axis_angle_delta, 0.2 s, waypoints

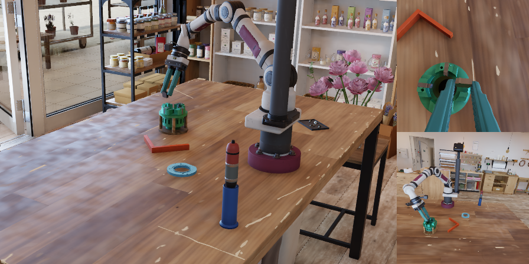R 486 -98 145, 8 46 -88, 98 -18 -1, 24. Camera -580 1514 665, 47 -82 -33, -86 -51 3

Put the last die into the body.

position: 0.0 -1.0 -0.9; rotation: 0.63 -0.36 -0.69 2.2; gripper: 0.0
